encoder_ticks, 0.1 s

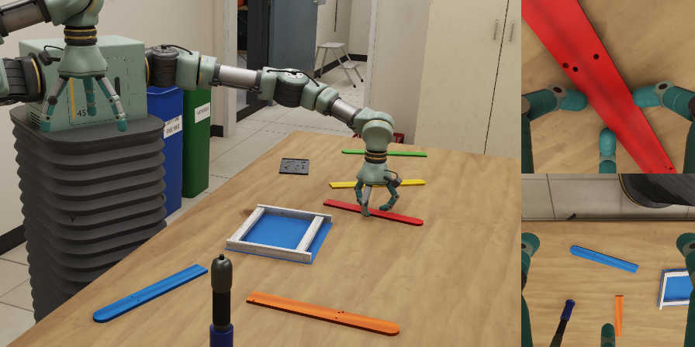R joints 112 36 -79 106 -117 137 114, 422 -162 1112, 0 0 -100, 0 100 0, 142, tips 0 -82 147, 71 41 147, -71 41 147. L joints 78 56 -98 43 -107 86 -107, 522 599 763, 1 1 -100, 38 -93 -1, 47, tips 0 35 135, 26 -16 134, -26 -16 134. Torso joints 305. Base. Camera 1537 -607 1421, -74 59 -34, 62 79 2
3327,2462,1153,3257,720,3609,3342,142,0,-82,147,71,41,147,-71,41,147,2939,2684,932,2533,834,3027,834,47,0,35,135,26,-16,134,-26,-16,134,305,0,0,2048

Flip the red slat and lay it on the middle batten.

3327,2462,1153,3258,720,3609,3342,142,0,-82,147,71,41,147,-71,41,147,2951,2692,928,2548,826,3036,839,32,0,31,135,25,-14,134,-25,-14,134,305,0,0,2048
